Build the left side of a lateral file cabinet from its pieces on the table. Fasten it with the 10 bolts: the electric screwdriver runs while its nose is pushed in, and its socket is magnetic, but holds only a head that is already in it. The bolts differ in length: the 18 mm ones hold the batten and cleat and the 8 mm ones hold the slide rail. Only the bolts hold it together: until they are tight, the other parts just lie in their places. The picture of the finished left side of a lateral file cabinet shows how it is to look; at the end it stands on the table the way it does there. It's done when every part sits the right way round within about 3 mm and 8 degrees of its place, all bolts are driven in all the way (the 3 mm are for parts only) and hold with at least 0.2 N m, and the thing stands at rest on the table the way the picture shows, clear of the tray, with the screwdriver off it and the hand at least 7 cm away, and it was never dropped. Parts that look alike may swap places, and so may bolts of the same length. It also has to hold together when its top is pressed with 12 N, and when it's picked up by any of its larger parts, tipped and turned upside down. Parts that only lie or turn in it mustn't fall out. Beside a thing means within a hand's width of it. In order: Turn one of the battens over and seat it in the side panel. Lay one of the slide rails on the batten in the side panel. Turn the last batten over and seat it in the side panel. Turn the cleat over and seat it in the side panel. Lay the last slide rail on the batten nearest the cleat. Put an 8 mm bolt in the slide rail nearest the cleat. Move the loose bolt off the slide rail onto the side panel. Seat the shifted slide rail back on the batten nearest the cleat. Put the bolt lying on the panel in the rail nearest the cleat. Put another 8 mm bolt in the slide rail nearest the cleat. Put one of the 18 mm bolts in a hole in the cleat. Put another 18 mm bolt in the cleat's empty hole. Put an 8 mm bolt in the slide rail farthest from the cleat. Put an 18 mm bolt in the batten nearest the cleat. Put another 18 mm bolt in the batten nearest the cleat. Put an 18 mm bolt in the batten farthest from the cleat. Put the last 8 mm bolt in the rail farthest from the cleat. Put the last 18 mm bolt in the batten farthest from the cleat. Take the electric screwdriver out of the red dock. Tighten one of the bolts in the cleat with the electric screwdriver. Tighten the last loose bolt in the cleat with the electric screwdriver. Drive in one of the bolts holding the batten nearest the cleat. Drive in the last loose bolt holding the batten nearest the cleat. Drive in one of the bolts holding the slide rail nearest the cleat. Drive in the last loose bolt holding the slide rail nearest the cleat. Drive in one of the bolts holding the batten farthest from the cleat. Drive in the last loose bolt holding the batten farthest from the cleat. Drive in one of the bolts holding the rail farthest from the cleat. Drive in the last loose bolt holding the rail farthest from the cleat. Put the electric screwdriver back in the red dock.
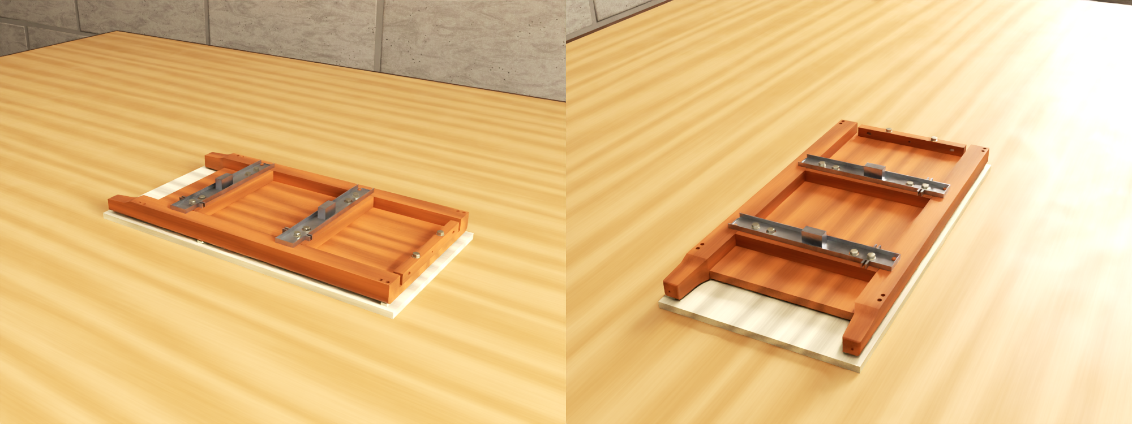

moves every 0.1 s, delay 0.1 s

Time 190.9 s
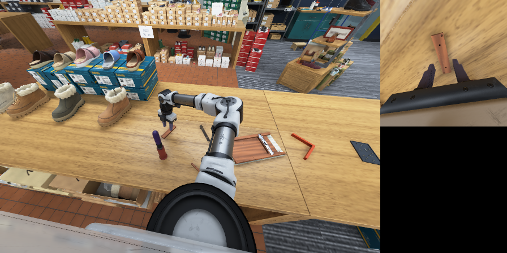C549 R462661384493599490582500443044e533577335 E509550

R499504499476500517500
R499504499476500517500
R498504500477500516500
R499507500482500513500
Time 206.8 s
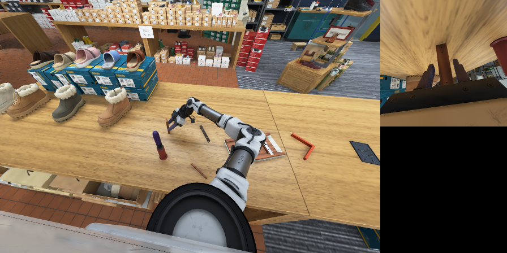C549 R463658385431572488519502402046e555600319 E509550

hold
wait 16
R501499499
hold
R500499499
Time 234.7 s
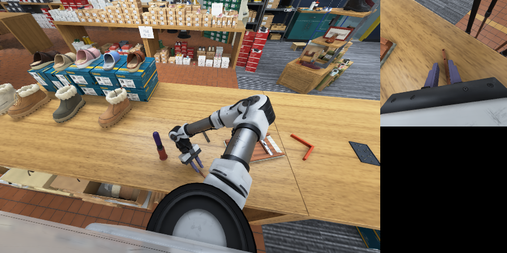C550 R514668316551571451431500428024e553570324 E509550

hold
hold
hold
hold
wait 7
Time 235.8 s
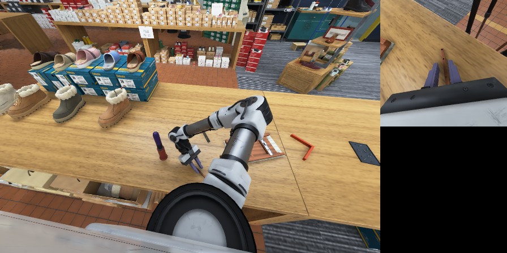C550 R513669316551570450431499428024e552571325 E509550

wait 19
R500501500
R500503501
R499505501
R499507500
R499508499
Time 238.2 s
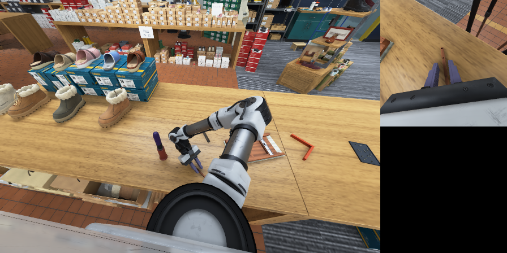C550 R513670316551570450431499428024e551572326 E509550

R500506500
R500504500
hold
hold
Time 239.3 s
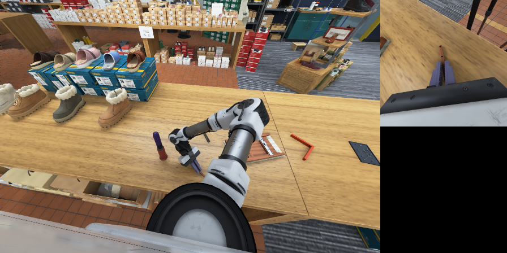C550 R513672316551570450431499428008e551574326 E509550

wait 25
R500497501
R501494504501500501500
R503489513504500504500
R506485524506500507500
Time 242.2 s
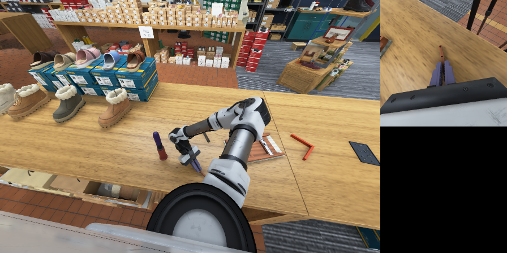C550 R513671317550571451431499428007e551573326 E509550

R508481536510501510500
R509479544513501512500
R509478547515500515500
R509479547517499517500
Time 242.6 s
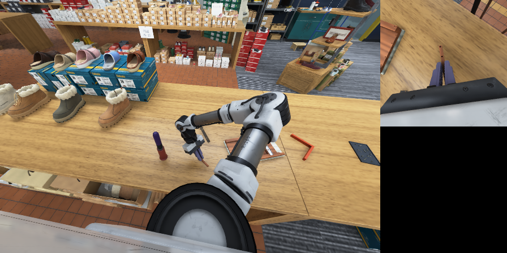C550 R516663332538584462430500428007e558564319 E509550

R509481545519500519500
R509484541521500521500
R508487535523500522500e540504451
R507489529524500523500
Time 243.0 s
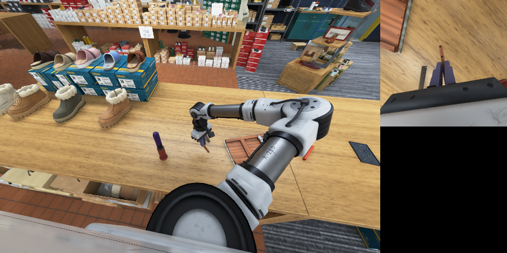C550 R520656348517597484430500428007e571557306 E509550

R505492522524500524500
R504496515524500524500
R502502504524500524500
R500508494524500524500
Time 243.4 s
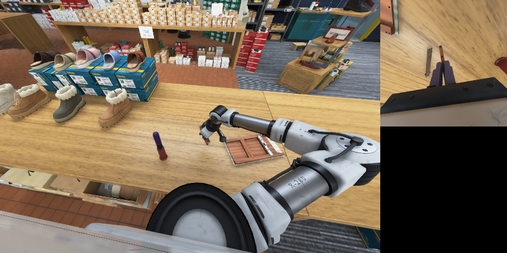C550 R522653358481596521430501428007e586565283 E509550

R497514484522500523500
R496517479519500520500
R496516483514500514500
R498513489509500508500
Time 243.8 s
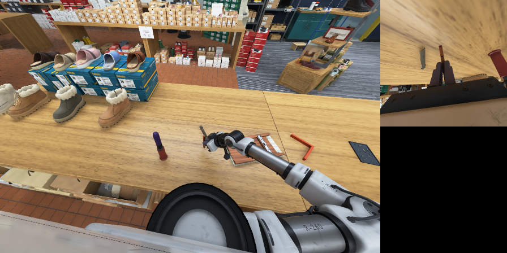C550 R521658352455576546430502429007e593584254 E509550

R499509495
R499505498
hold
R500501500
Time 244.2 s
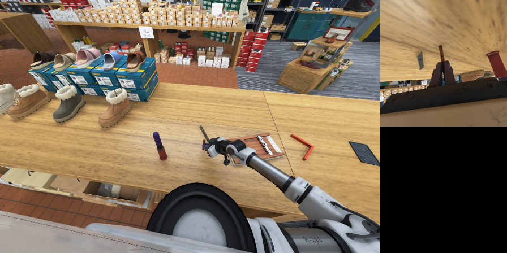C550 R521661350451571550430503429007e592591246 E509550

hold
R500501500
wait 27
R500501501499500501500
R501501501498500502500
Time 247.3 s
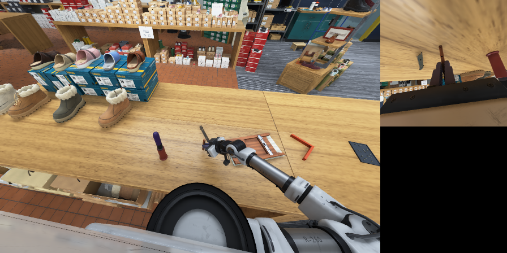C550 R521661350451571550430502429007e592591246 E509550

hold
R500501501499500500500
hold
hold
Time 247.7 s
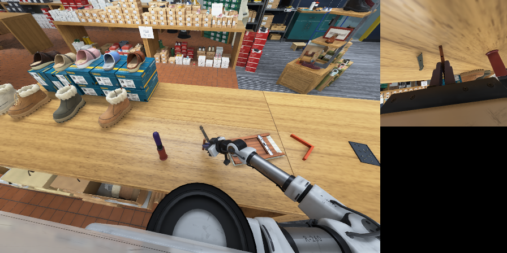C550 R521661350450571549430500429007e592591246 E509550

R500501500
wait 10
R500501500500500500518
hold
hold
hold
hold
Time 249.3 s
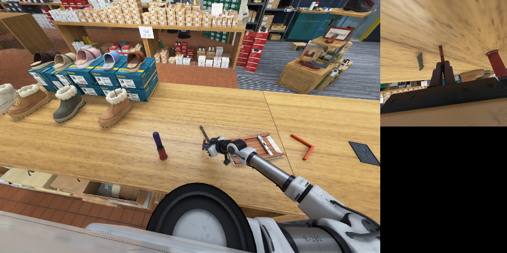C550 R521661350450571549430500429014e592591246 E509550

hold
hold
R500500500497500498500
R500500500494500495500
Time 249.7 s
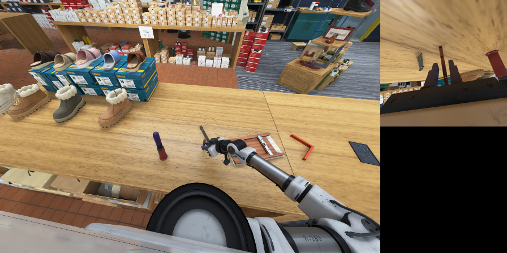C550 R521661350450572549430500429025e592591246 E509550

R499500501490499490500
R499501501487499486500
R499501501484500483500
R500501501482500481500
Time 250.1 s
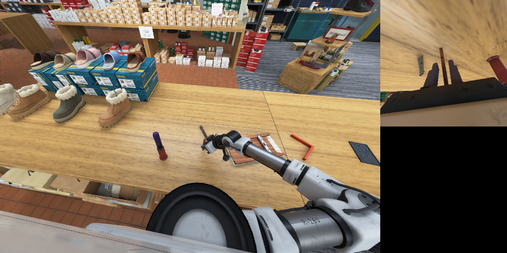C550 R521662350462585537431500428025e593583257 E509550

R499500501481500480500
R499500501481499480500
R499500501481499480500
R499500500481499480500
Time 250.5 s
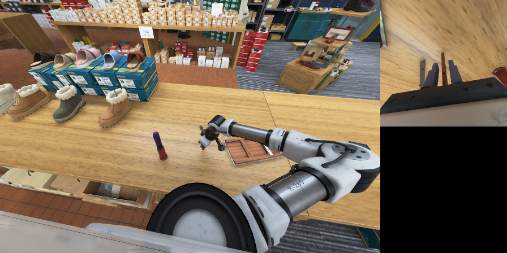C550 R521662351487598512431500428025e588570281 E509550

R499500500481500480500
R499500501481500481500
R499499501481500481500
R499499501481499481500
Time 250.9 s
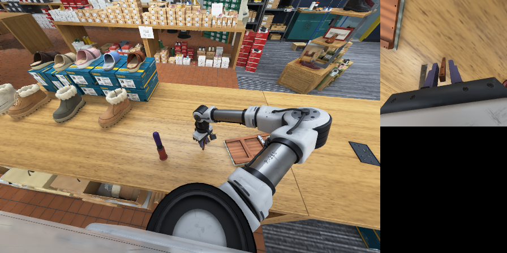C550 R520662351515598485431499428025e574564304 E509550

R499499501481499480500
R499499501481499481500
R499499501483499482500
R499499501486499485500
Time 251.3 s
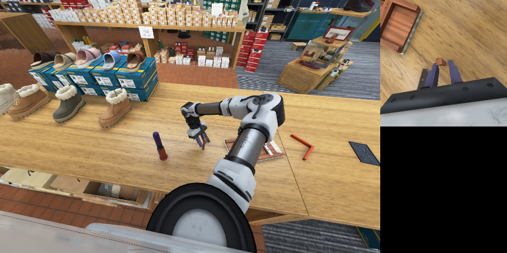C550 R520661351540583461431498427025e557566321 E509550

R499499500490500489500
R500500499493500493500
hold
hold
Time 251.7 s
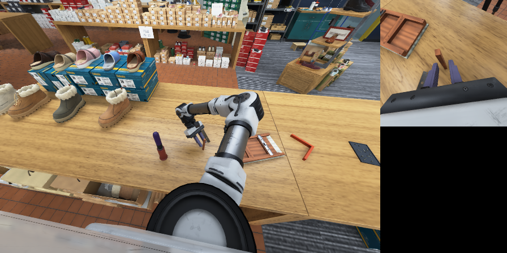C550 R520661351551570451432498427025e546570328 E509550

hold
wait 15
R500500500500502500500
R500500500500504500500
R500500500500505500500
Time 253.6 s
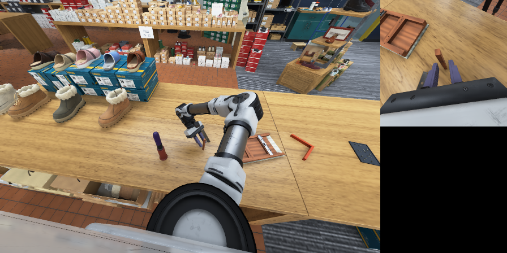C550 R520661351551570450431498428025e546570329 E509550

R500500499500504500500
hold
hold
R500500500500500500475
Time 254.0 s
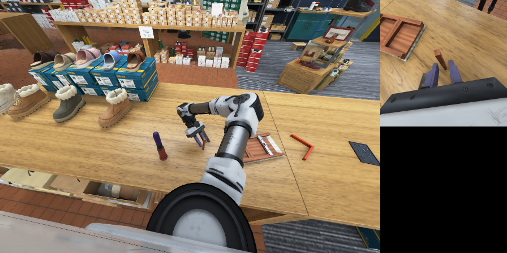C550 R520661351548570448427499431025e546571328 E509550

hold
hold
hold
hold
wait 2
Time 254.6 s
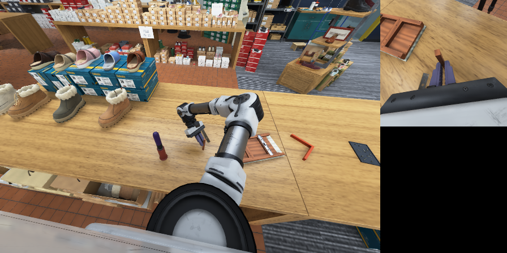C550 R520661351548570448427499431008e546571328 E509550

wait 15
R500498500
R501494500
R504488499503501501500
R508483498508501502500
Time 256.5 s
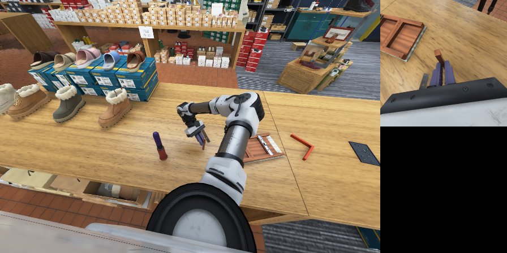C550 R520660351548571448427499431007e546570328 E509550

R514479498516503504500
R520478498522504507500
R525482498526506509500
R527488498529506510500
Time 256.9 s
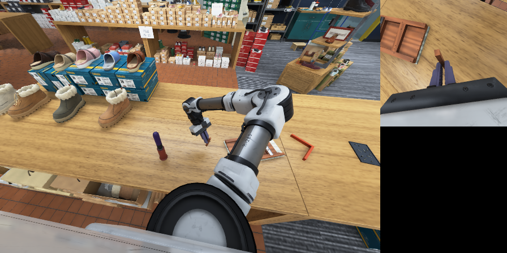C550 R527651350540585465424510436007e557558319 E509550

R527495497529507511500e550486436
R527501496529507512500e553507428
R528506496529507514500
R529508497529507514500
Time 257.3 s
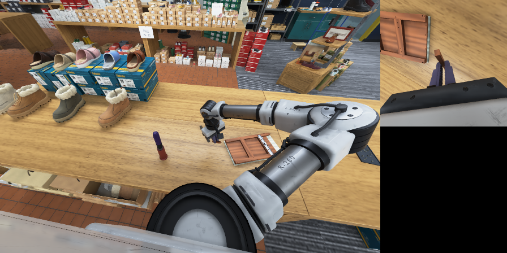C550 R536649349526596495417520448007e578552294 E509550

R529510496528507515500
R528512496527506516500
R528515495527506517500
R528516495527506517500
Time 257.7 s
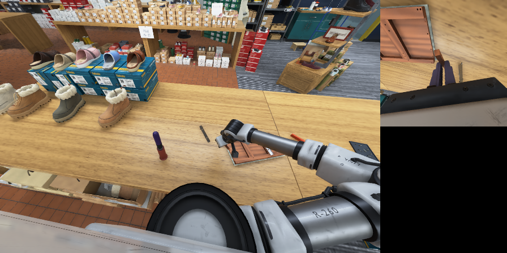C550 R549653348504593537408518466007e591560261 E509550

R527517495525506516500
R524519496521505514500
R517519497515503510500
R509516498509501506500
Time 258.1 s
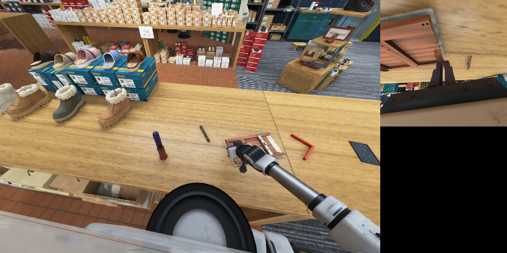C550 R559660346490575565403506478007e591579230 E509550

R504511499504500503500
R501507500
hold
R500501500
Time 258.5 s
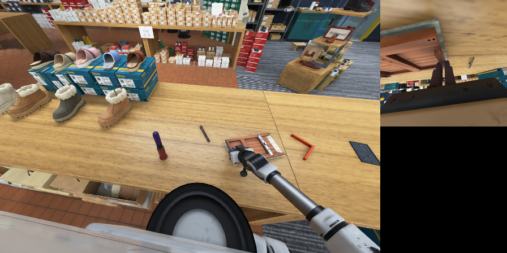C550 R561664346487571569402503478007e590586225 E509550

hold
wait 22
R500501500
R501503500500501500500
R501505500
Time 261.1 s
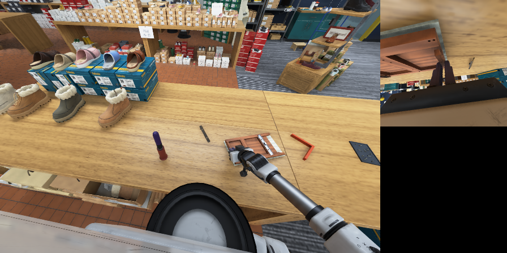C550 R561665346487571569402503478007e590586225 E509550

R501505500
R501505500
R501504500
R500503500
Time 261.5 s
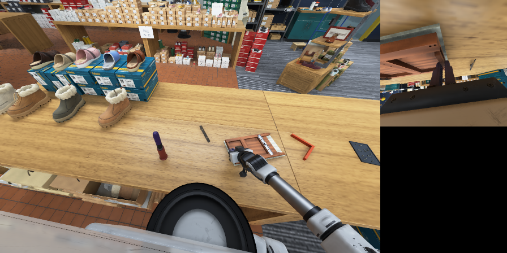C550 R561667346488571569402503479007e589588225 E509550

R500502500
R500502500
R500502500
R499502500
hold
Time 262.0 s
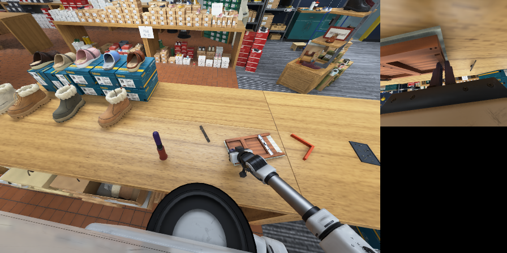C550 R561667346488571569402504479007e589589225 E509550

hold
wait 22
R499502500500501502500
R499502500499502504500
hold
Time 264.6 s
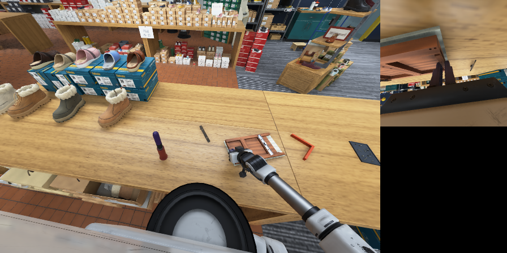C550 R561668346487571569402502480007e589589225 E509550

R499501500
hold
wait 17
R500501500500500500514
R500501500500500500512
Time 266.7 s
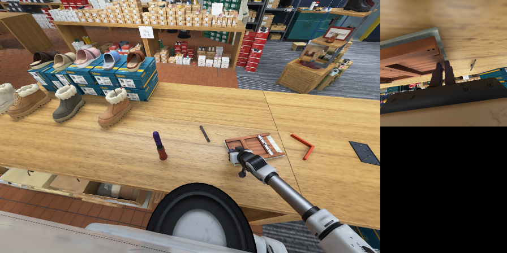C550 R561668346487571569402500481007e589589225 E509550

hold
hold
hold
hold
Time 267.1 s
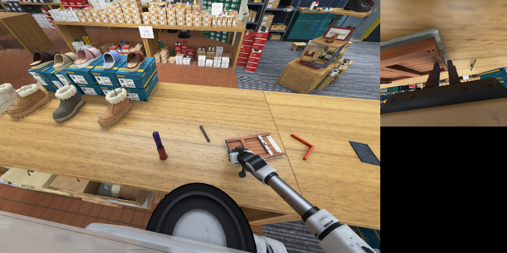C550 R561668346487571569402500481019e589589225 E509550

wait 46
R500498500
R500494500
R497489503498500500500
R494484507496499500500
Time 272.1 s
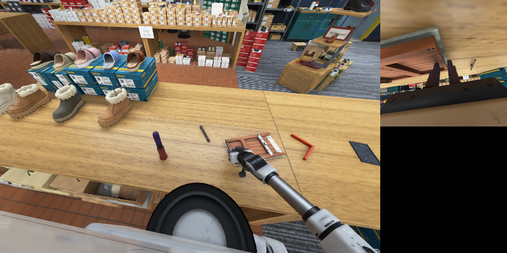C550 R561667346487571569402500481019e589589225 E509550

R487481515493498499500
R479480521488497498504e510468549
R471484528484495497500
R468489532481494497500
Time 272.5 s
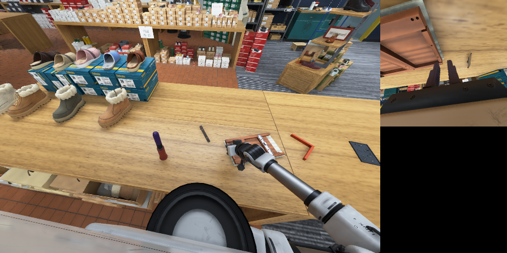C550 R556660351486578561402499478019e592580236 E509550

R465497536479494497500
R465498539479493497500
R464500539479493498500
R464502538479493499500
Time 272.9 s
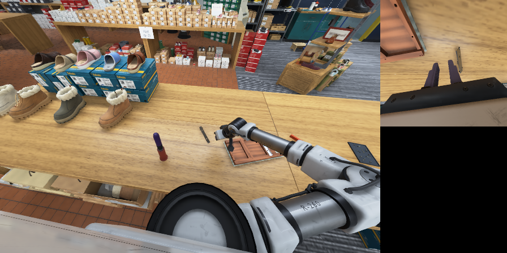C550 R540660365485592535405496470023e589571271 E509550

R465508536480493499500
R468515535481494499500
R474520528484495500500
R481520520489496500500
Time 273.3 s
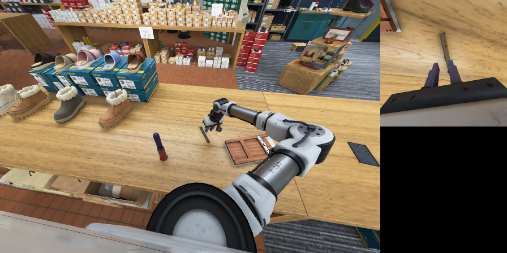C550 R526663380485599506408488463023e575574302 E509550

R490517511494498500500
R495511505497499500500
R499506502
hold
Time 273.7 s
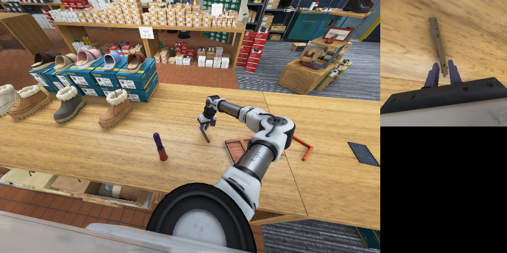C550 R521670386484599493409483462023e566581313 E509550

R500500500
hold
hold
hold
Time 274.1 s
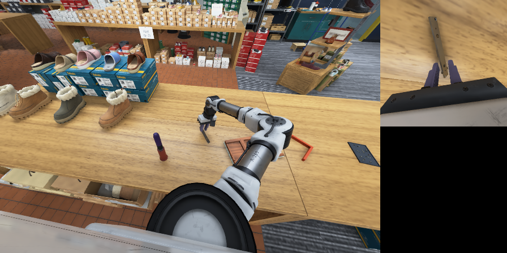C550 R520671386484599493409483462023e565581313 E509550

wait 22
R500501500
R500503500
R499506500
R499509500
R499511500
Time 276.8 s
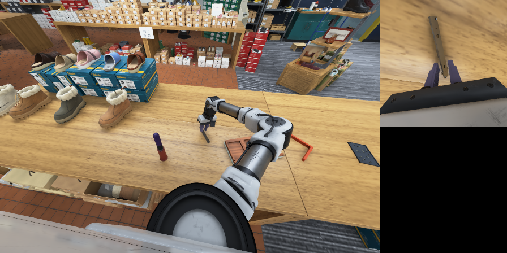C550 R520672386484599493409483462023e565582313 E509550

R499509500
R499506500
hold
hold
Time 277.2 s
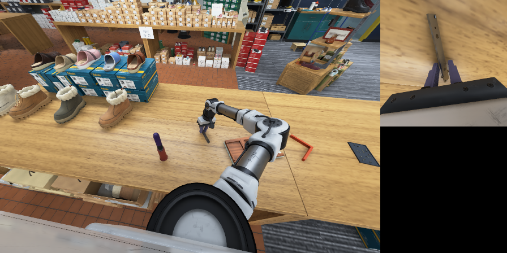C550 R520675386484599493409483461023e565584314 E509550

R500500500500500500477
hold
hold
hold
hold
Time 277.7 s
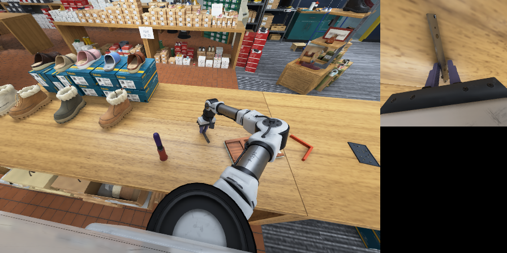C550 R520676386484599493409483461014e564584314 E509550

hold
hold
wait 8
R500501500501500497500
R500501500503500493500
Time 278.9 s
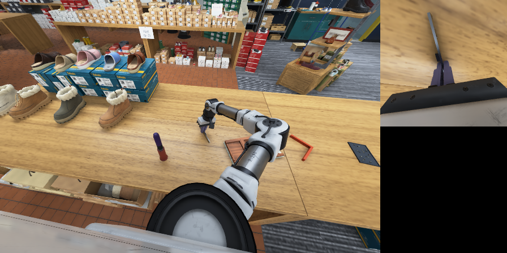C550 R520675386484599493409483461004e565584314 E509550

R500501500505500487500
R500500500506500484500
R499499500507500482500
R500498500507500481500
